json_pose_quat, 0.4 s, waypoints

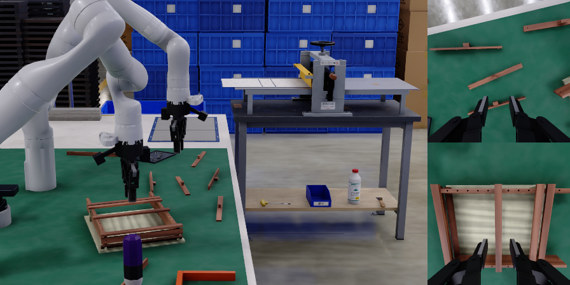R 393 -47 111, 0 0 -100, -30 95 0, 38. L 511 324 147, 0 0 -100, -21 -98 0, 36. Camera 585 -1731 669, 2 97 -24, 100 -2 0
{"right": {"position": [0.393, -0.047, 0.111], "rotation": [0.000, -0.154, 0.988, 0.000], "gripper": 0.038}, "left": {"position": [0.511, 0.324, 0.147], "rotation": [0.000, 0.995, -0.104, -0.002], "gripper": 0.036}}

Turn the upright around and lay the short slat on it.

{"right": {"position": [0.393, -0.047, 0.110]}, "left": {"position": [0.517, 0.335, 0.074], "rotation": [0.000, 0.994, 0.106, 0.001]}}
